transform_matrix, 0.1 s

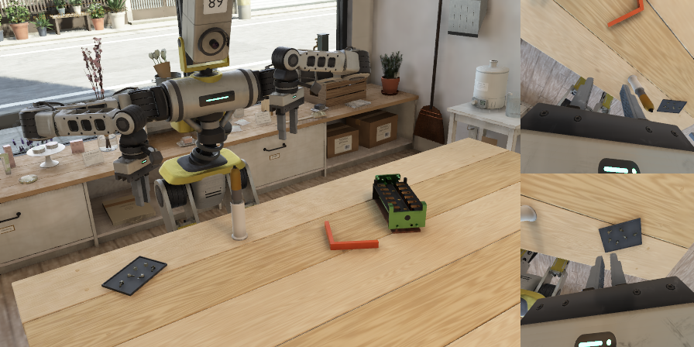R 352 -329 208, -1 0 -100, 53 -85 -1, 12. L 334 114 288, 0 0 -100, 44 -90 0, 49. Base. Camera 1512 -602 760, -81 43 -40, 48 87 -5
right matrix: 0.849 0.528 -0.008 0.352 0.528 -0.849 0.004 -0.329 -0.004 -0.007 -1.000 0.208; gripper: 0.012
left matrix: 0.896 0.445 0.000 0.334 0.445 -0.896 0.003 0.114 0.001 -0.002 -1.000 0.288; gripper: 0.049
base: 0.000 0.000 0.000

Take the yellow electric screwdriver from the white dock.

right matrix: 0.845 0.535 -0.003 0.359 0.535 -0.845 0.002 -0.356 -0.001 -0.003 -1.000 0.170
left matrix: 0.856 0.517 0.000 0.332 0.517 -0.856 0.002 0.063 0.001 -0.002 -1.000 0.293
